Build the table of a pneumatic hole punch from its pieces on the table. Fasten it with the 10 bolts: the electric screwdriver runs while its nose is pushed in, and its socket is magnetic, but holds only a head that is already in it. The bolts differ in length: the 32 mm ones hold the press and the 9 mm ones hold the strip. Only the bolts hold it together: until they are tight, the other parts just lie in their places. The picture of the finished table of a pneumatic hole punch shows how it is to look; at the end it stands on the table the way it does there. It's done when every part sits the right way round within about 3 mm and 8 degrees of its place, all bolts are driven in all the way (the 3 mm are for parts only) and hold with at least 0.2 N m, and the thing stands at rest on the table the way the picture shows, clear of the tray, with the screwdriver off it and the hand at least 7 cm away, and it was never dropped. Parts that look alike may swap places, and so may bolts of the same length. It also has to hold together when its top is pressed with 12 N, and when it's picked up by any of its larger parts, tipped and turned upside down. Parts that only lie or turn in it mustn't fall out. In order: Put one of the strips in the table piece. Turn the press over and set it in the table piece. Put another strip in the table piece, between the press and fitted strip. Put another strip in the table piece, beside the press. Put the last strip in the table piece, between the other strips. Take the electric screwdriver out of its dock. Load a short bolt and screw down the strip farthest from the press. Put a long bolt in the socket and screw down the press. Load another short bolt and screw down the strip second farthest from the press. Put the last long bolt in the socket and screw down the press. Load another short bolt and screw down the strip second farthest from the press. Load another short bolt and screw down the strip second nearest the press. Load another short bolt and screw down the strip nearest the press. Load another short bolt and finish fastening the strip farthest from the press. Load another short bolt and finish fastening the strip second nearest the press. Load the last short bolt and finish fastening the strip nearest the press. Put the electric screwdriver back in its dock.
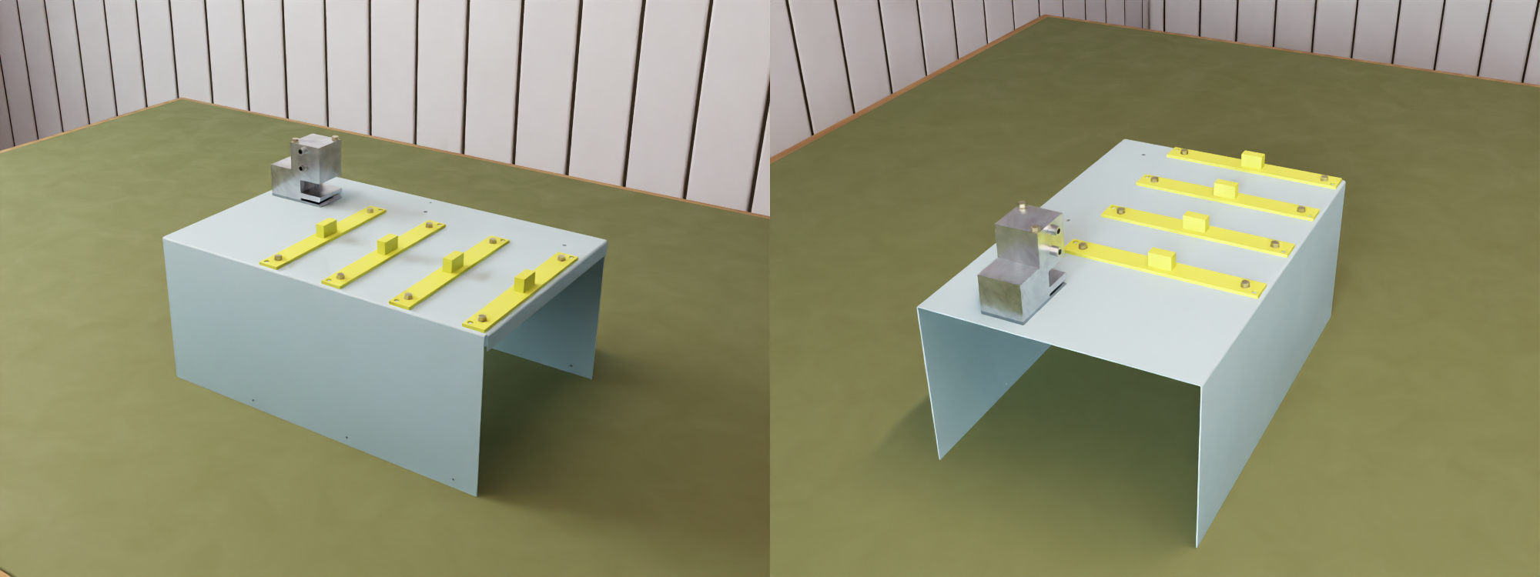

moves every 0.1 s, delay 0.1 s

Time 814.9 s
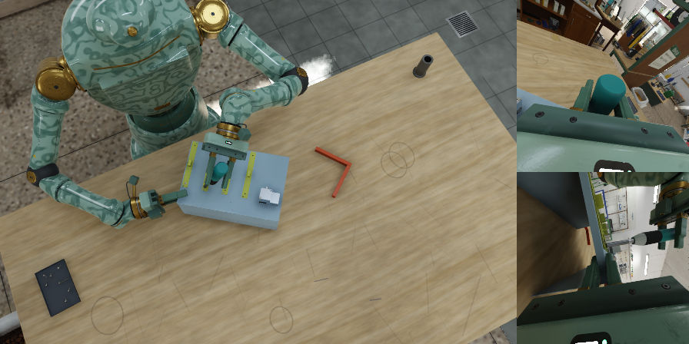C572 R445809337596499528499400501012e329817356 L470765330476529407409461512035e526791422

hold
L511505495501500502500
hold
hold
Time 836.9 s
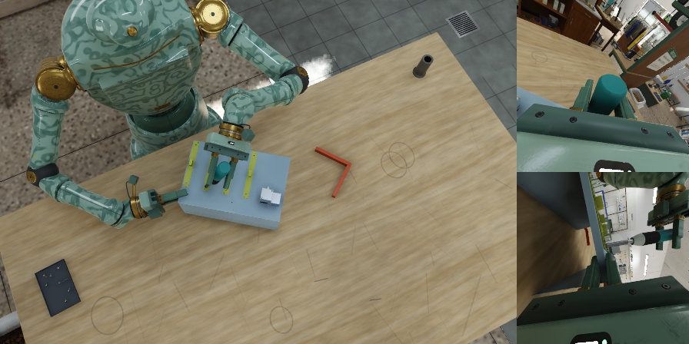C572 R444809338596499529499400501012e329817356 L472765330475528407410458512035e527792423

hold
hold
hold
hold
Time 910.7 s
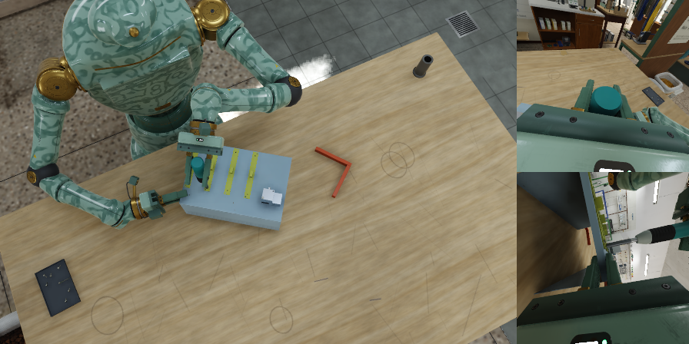C572 R445809337596499529499400500012e329817356 L458761329487535407401499513033e519781408

hold
hold
hold
hold
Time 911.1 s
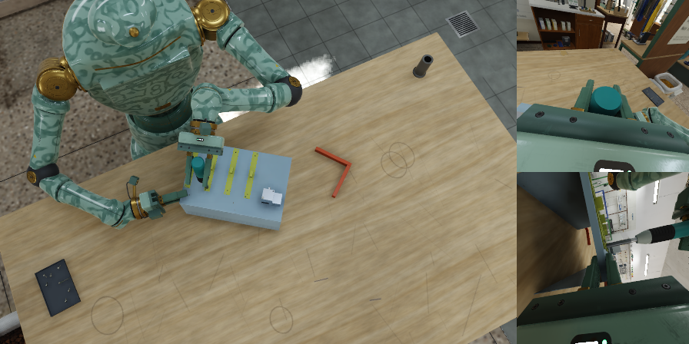C572 R445809337596499529499400500012e329817356 L458761329487535407401499513033e520781409

hold
hold
hold
hold
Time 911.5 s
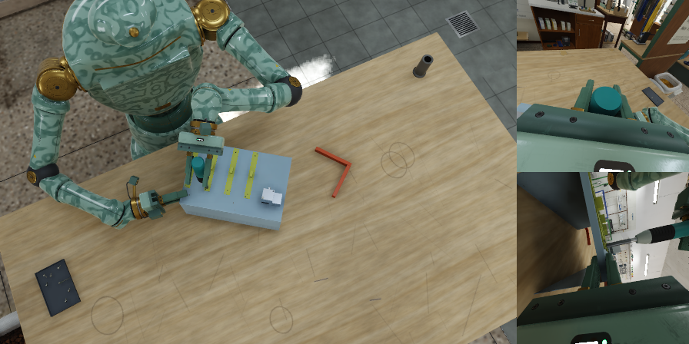C572 R445809337596499529499400500012e329817356 L458761329487535407401499513033e520781409

hold
hold
L499501499
L499500499
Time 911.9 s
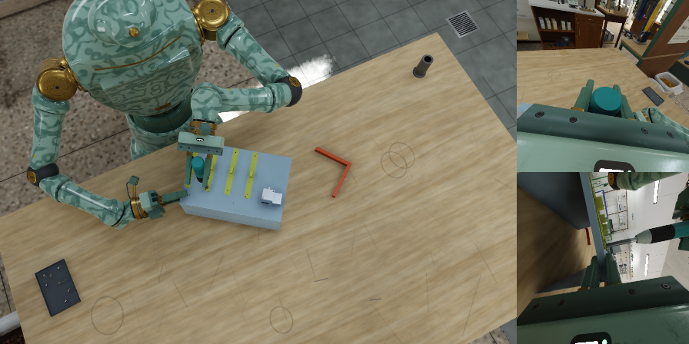C572 R445809337596499529499400500012e329817356 L458761330487535407401499513033e519781409

hold
hold
hold
hold
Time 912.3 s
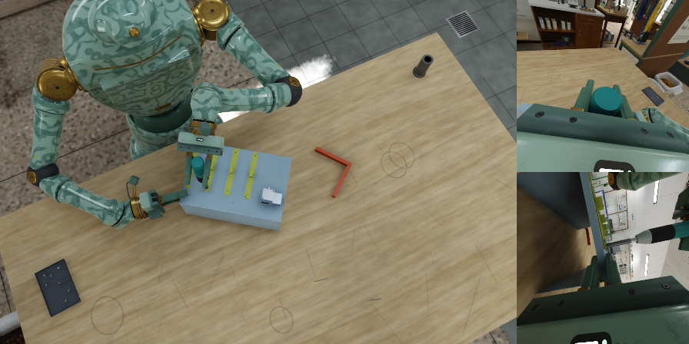C572 R445809337596499529499400500012e329817356 L458761329487535407401499513033e519781409

hold
hold
hold
hold
hold
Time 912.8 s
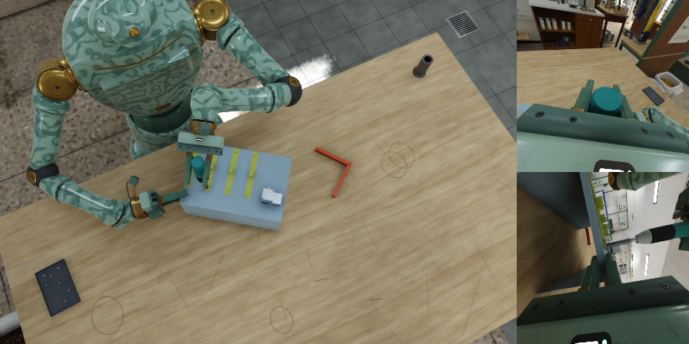C572 R445809337596499529499400500012e329817356 L458761329487536407401499513033e519780408

hold
hold
hold
hold
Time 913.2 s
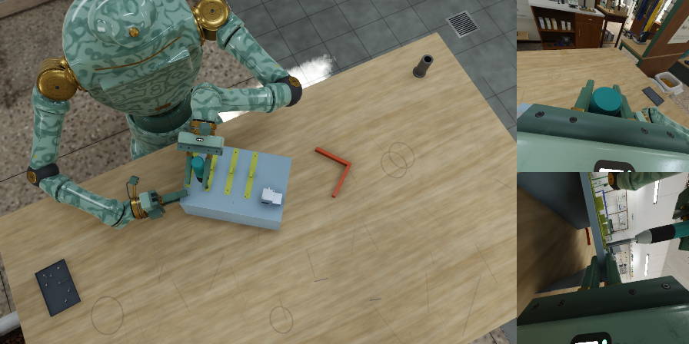C572 R445809337596499529499400500012e329817356 L458761329487536407401499513033e519780408

hold
hold
hold
hold
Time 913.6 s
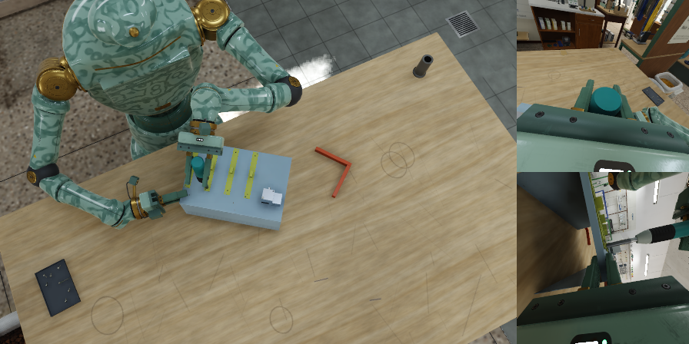C572 R445809337596499529499400500012e329817356 L458761329487535407401499513033e519780409

L500502499
L500501499
hold
hold
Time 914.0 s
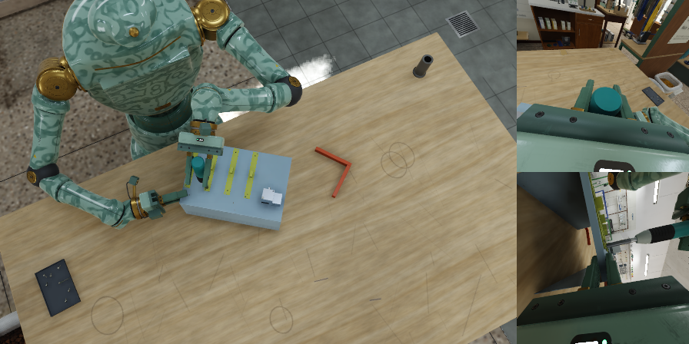C572 R445809337596499529499400500012e329817356 L458761329487535407401499513033e519781409

L499501499500500499514
L499501499500500500509
hold
hold
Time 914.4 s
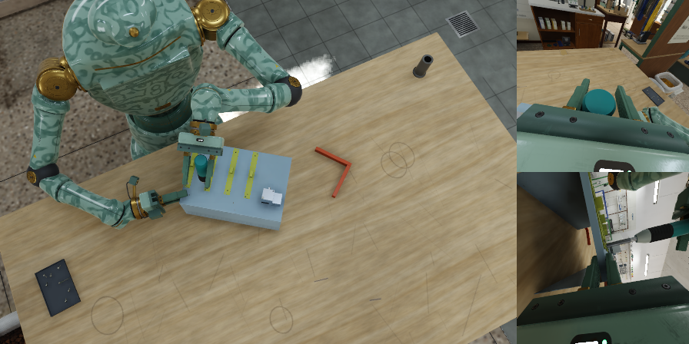C572 R445809337596499529499400500012e329817356 L458761329487536407401499513042e519781409

hold
hold
L500502501500500499500
L499507502
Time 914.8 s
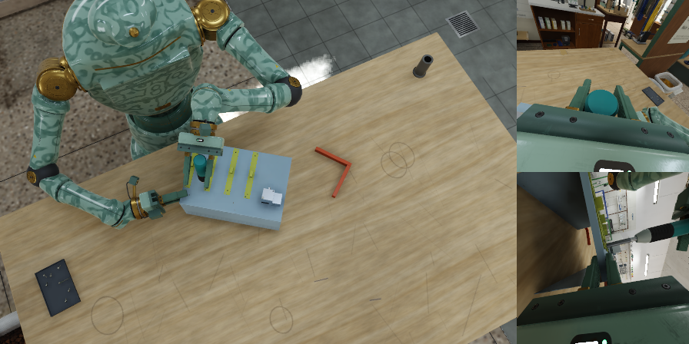C572 R445809337596499529499400500012e329817356 L458762329487536407401499513042e520781409

L498512503499500500500
L498513504499500500500
L499511503499500499500
L499507501
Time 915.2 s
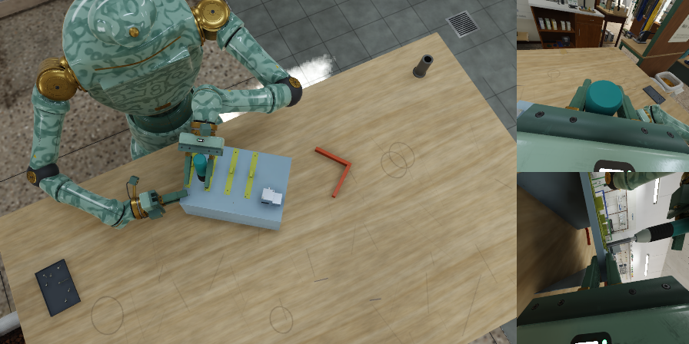C572 R445809337596499529499400500012e329817356 L458765331487535407401499514042e520784410

hold
hold
L499500500500500500460
L499500500500500500460
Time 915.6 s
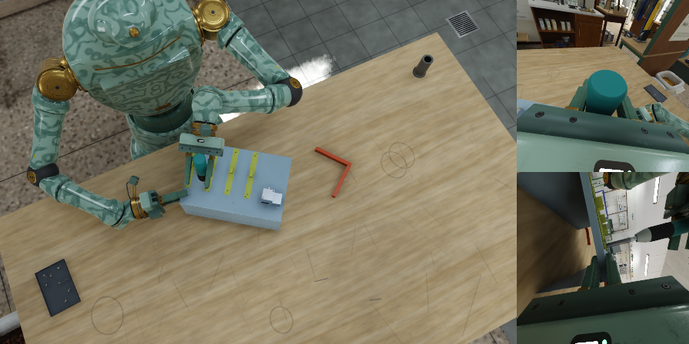C572 R445809337596499529499400500012e329817356 L458767331487534407401500514043e520785411

L499500500500500500490
L499500500500500500490
L500500500500500500490
hold
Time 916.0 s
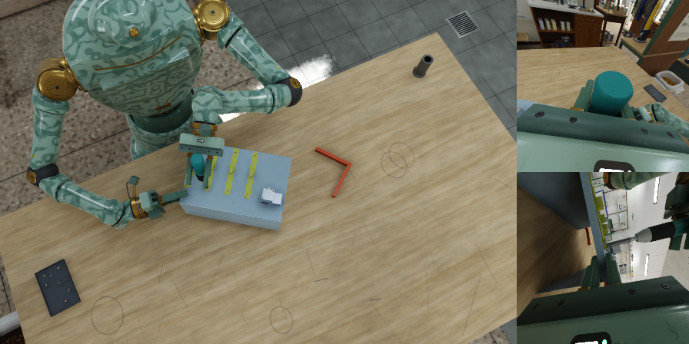C572 R445809337596499529499400500012e329817356 L458767331487534407401500514033e520785411

L500500500
hold
hold
hold
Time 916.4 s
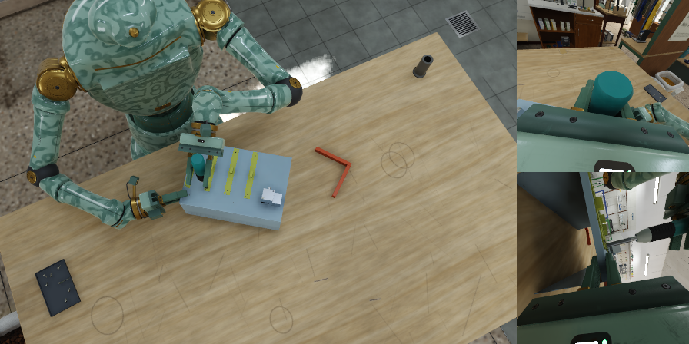C572 R445809337596499529499400500012e329817356 L458767331487534407401500514033e520785411

hold
hold
hold
hold
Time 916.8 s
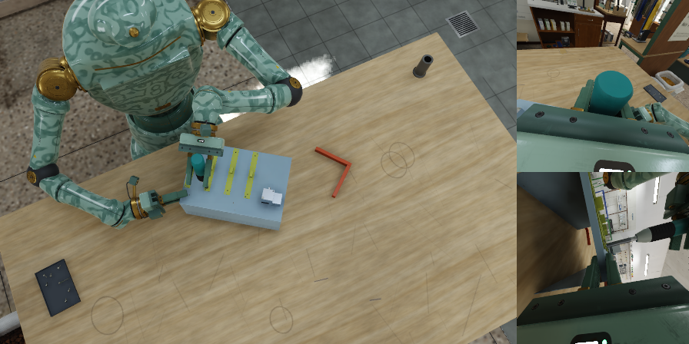C572 R445809337596499529499400500012e329817356 L458767331487534407401500514033e520785411

hold
hold
hold
hold
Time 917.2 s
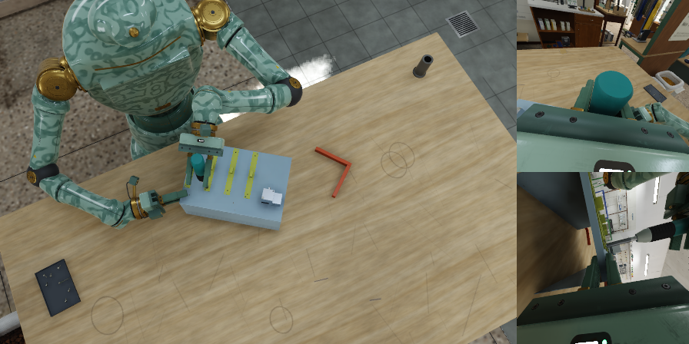C572 R445809337596499529499400500012e329817356 L458767331487534407401500514033e520785411

hold
hold
hold
hold
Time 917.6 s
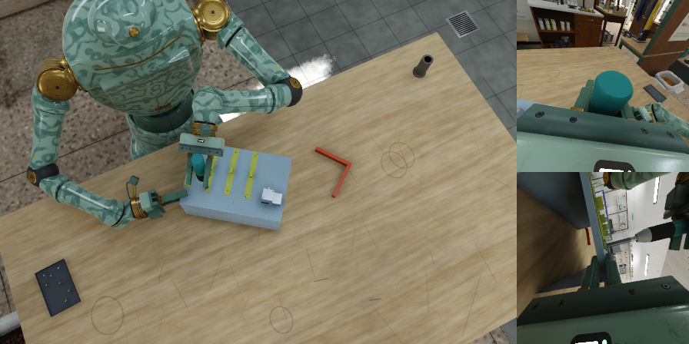C572 R445809337596499529499400500012e329817356 L458767331487534407401500514033e520785411

hold
hold
hold
hold
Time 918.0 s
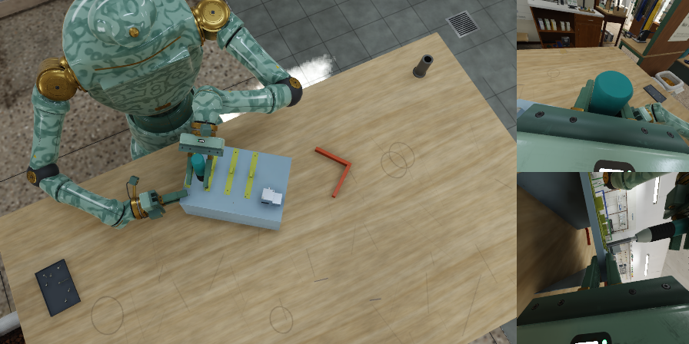C572 R445809337596499529499400500012e329817356 L458767331487534407401500514033e520785411

hold
hold
hold
hold
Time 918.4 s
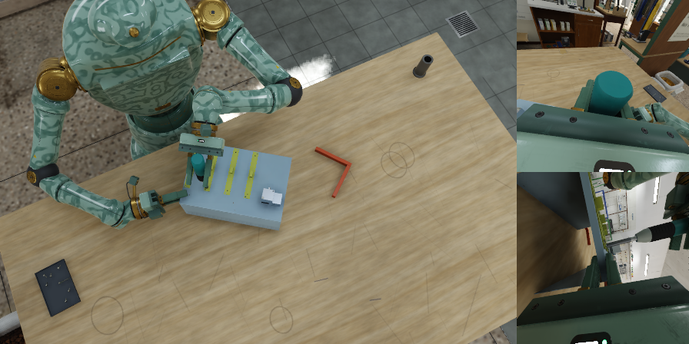C572 R445809337596499529499400500012e329817356 L458767331487534407401500514033e520785411

hold
hold
hold
hold
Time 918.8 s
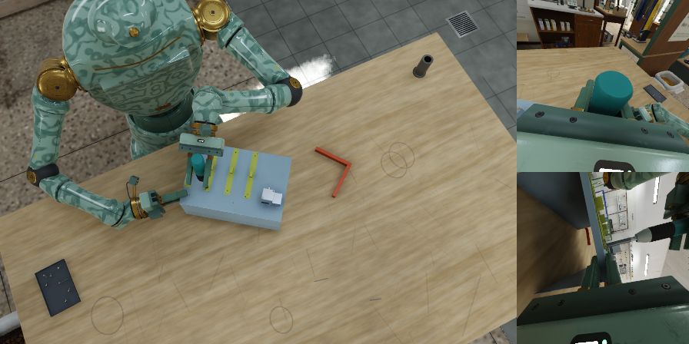C572 R445809337596499529499400500012e329817356 L458767331487534407401500514033e520785411

hold
hold
hold
hold
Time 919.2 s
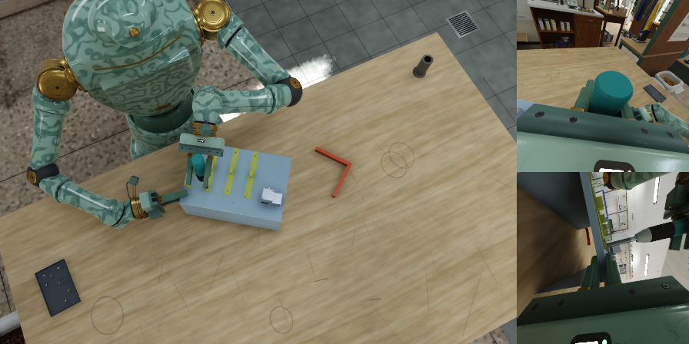C572 R445809337596499529499400500012e329817356 L458767331487534407401500514033e520785411

hold
hold
hold
hold
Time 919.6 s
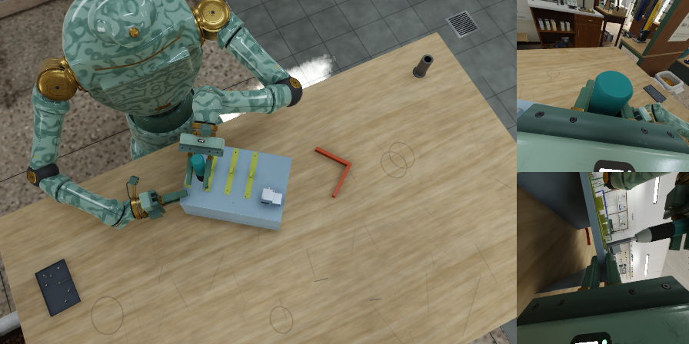C572 R445809337596499529499400500012e329817356 L458767331487534407401500514033e520786411

hold
hold
hold
hold
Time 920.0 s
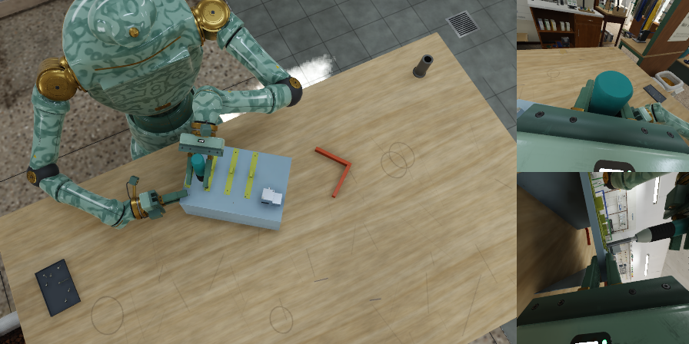C572 R445809337596499529499400500012e329817356 L458767331487534407401500514033e520785411

hold
hold
hold
hold
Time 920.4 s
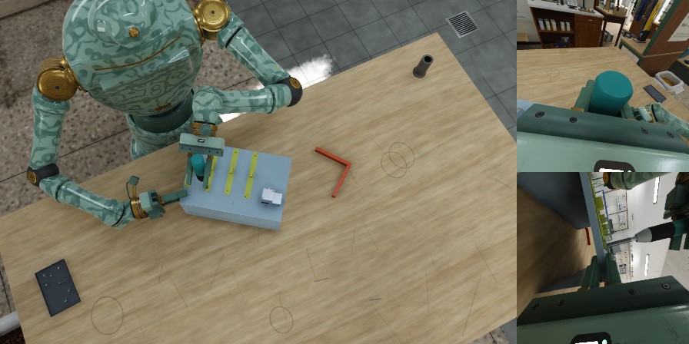C572 R445809337596499529499400500012e329817356 L458767331487534407401500514033e520786411

hold
hold
hold
hold
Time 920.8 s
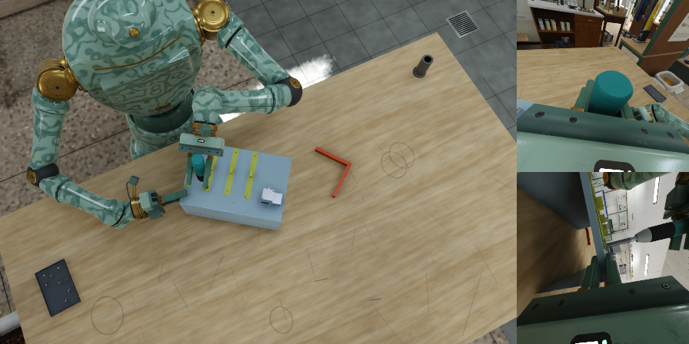C572 R445809337596499529499400500012e329817356 L458767331487534407401500514033e520785411

hold
hold
hold
hold
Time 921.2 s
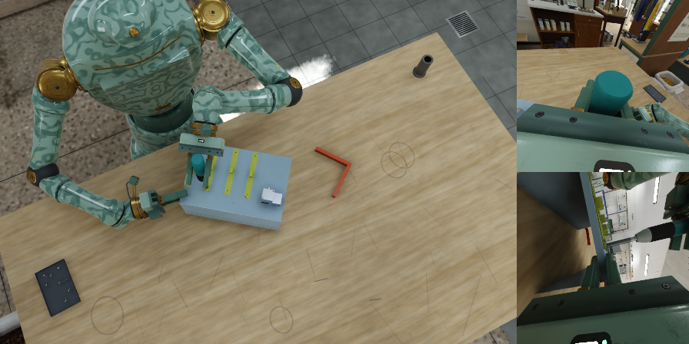C572 R445809337596499529499400500012e329817356 L458767331487534407401500514033e520786411

hold
hold
hold
hold
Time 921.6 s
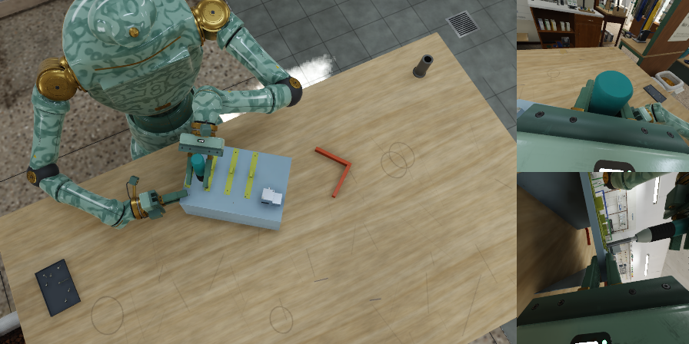C572 R445809337596499529499400500012e329817356 L458767331487534407401500514033e520785411

hold
R499505499500500501518
hold
R499499499
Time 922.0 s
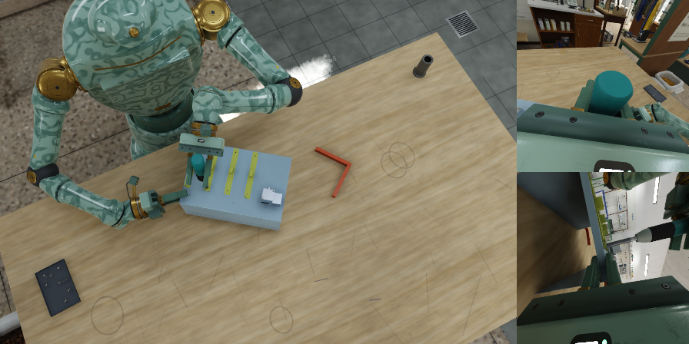C572 R445810337596500529500400500024e329817356 L458767331487534407401500514033e520785411

R499494500 L499499501
hold
hold
hold
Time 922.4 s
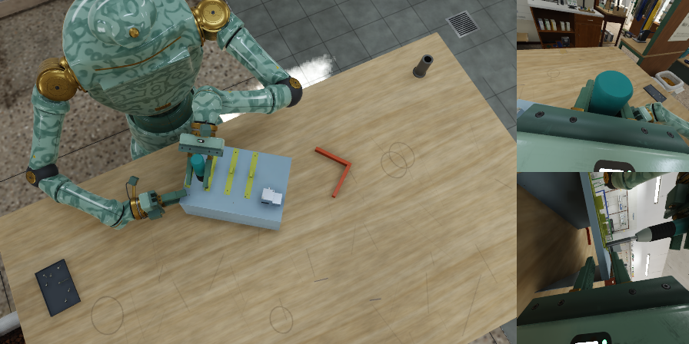C572 R444809337596500529500400500030e328817356 L458767331487534407401500514033e520785411

R498500500
R496499500
R493499499
R489500498
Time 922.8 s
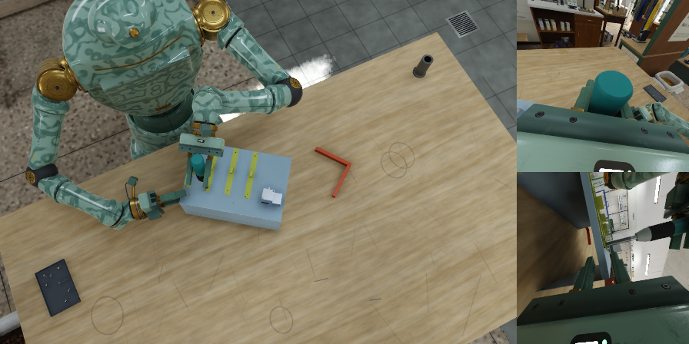C572 R444809337596500529500400500030e328816356 L458767331487534407401500514033e520785411

R484501496
R480500494500500500479
R483504494
R490511497499501500487
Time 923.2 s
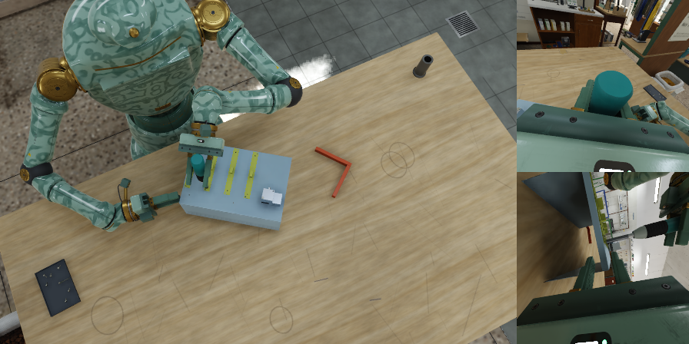C572 R437810335596500528500400500019e323815358 L458767331487534407401500514032e520785411

R496517499498503499500
R498521499496506499495
R502518499495507499500
R508513502496506499500
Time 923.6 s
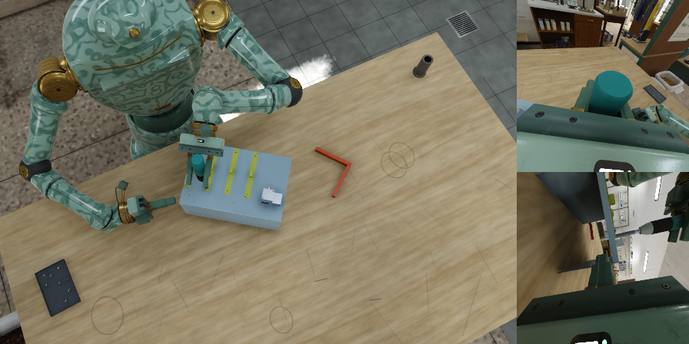C572 R434816333597500524499400504000e321818362 L458767331487534407401500514033e520785411

R514507504497505499500
R518503505497504500500
R519500506497503500500
R520499506498503500500
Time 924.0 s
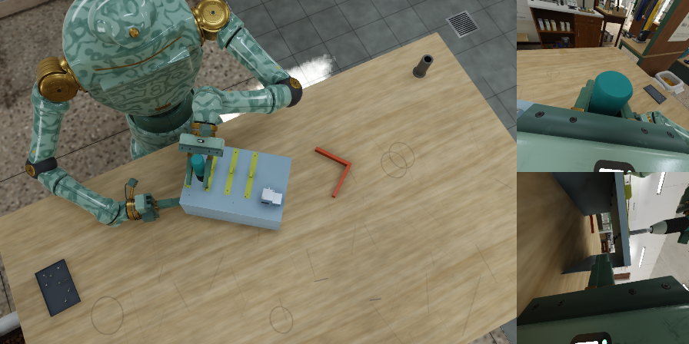C572 R441820335599500516499400510000e326823364 L458767331487534407401500514033e520785411

R520499505498503500500
R519499505498503500500
R517500505498503500500
R515500505
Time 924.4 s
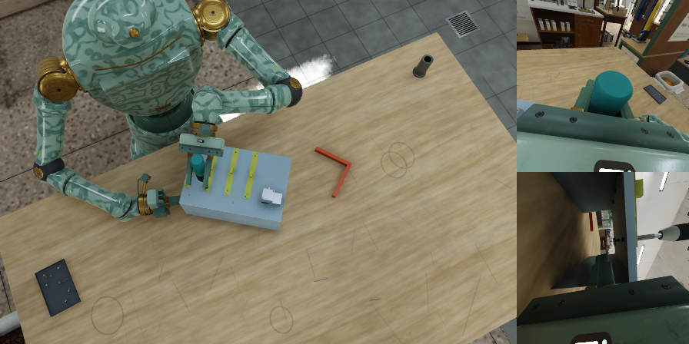C572 R450820337599500512499401513000e331824363 L458767331487534407401500514033e520785411

R511500504499501500500
R507500502499501500500
R503500502
hold
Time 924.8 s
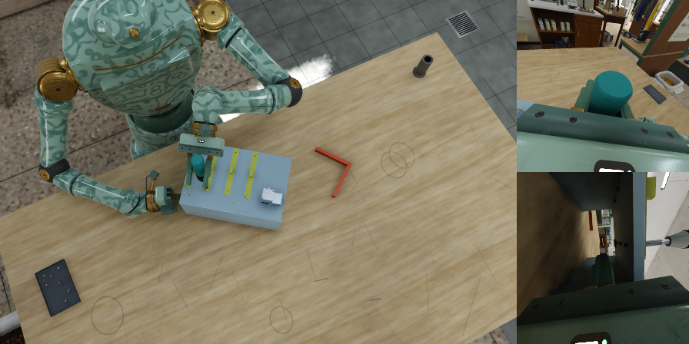C572 R454820338599501510499401514000e333825363 L458767331487534407401500514033e520785411

hold
hold
R500499500
hold
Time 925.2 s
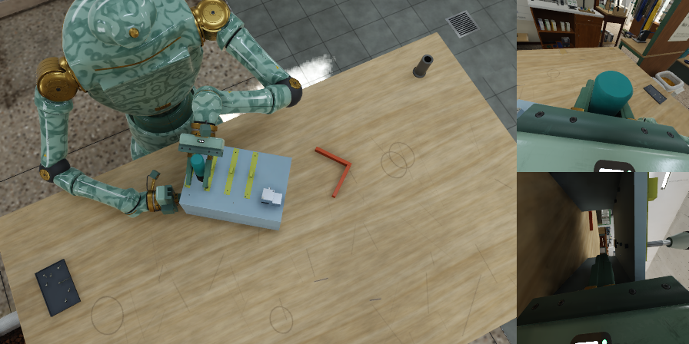C572 R454820338600501510499401514000e333825363 L458767331487534407401500514033e520785411

hold
hold
hold
hold
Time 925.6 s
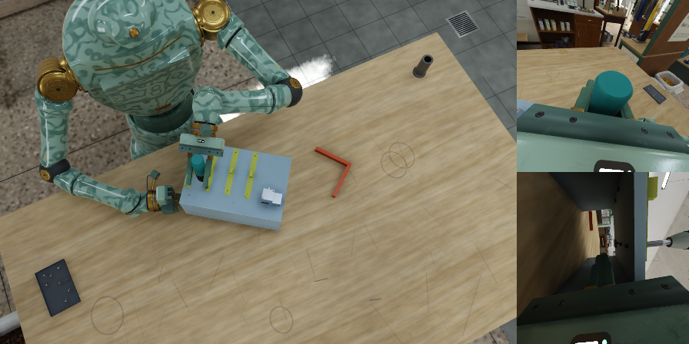C572 R454820338600501510499401514000e334825363 L458767331487534407401500514033e520785411

hold
hold
hold
hold
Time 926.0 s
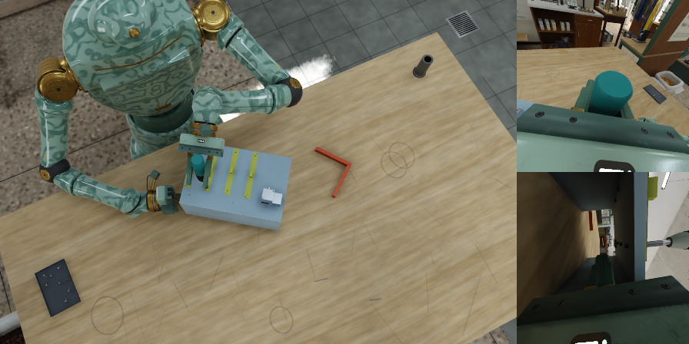C572 R454820338600501510499401514000e334825363 L458767331487534407401500514033e520785411

hold
hold
hold
hold
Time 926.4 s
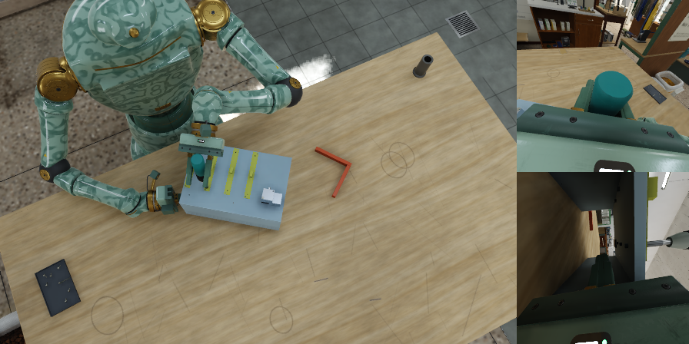C572 R454820338600501510499401514000e334825363 L458767331487534407401500514033e520785411

hold
hold
hold
hold
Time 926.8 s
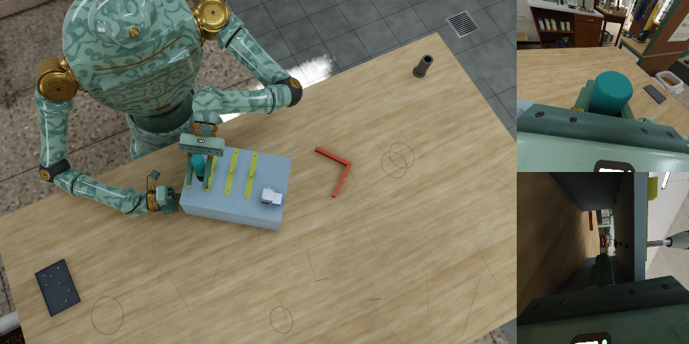C572 R454820338600501510499401514000e334825363 L458767331487534407401500514033e520785411

hold
hold
hold
hold
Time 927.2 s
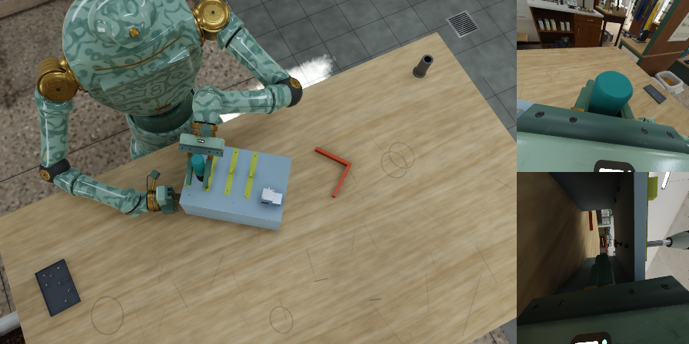C572 R454820338600501510499401514000e334825363 L458767331487534407401500514033e520785411

hold
hold
hold
hold
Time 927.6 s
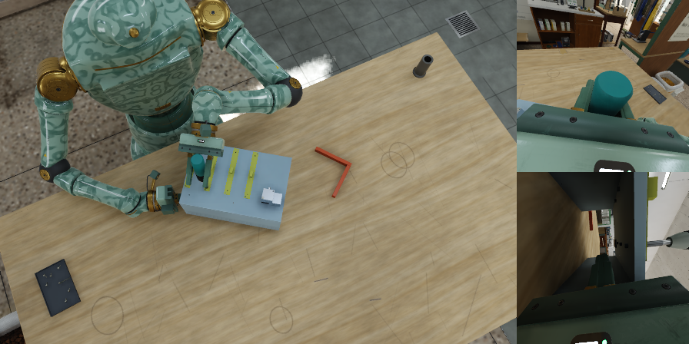C572 R454820338600501510499401514000e334825363 L458767331487534407401500514033e520785411

hold
hold
hold
hold
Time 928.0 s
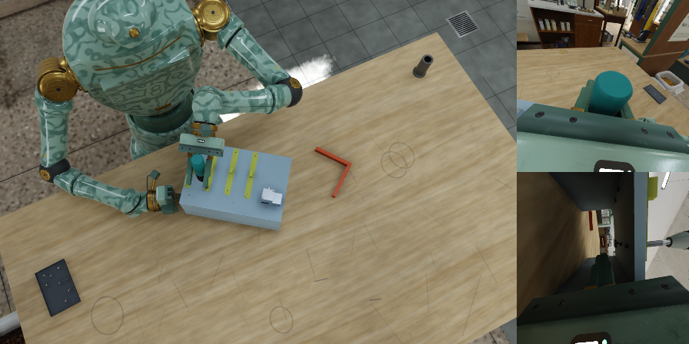C572 R454820338600501510499401514000e334825363 L458767331487534407401500514033e520786411

hold
hold
hold
hold
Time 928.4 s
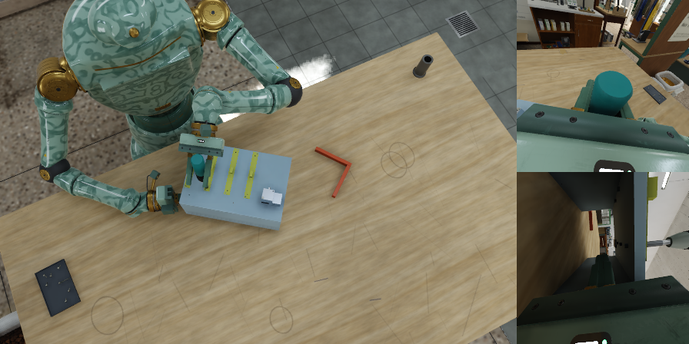C572 R454820338600501510499401514000e334825363 L458767331487534407401500514033e520785411

hold
hold
hold
hold
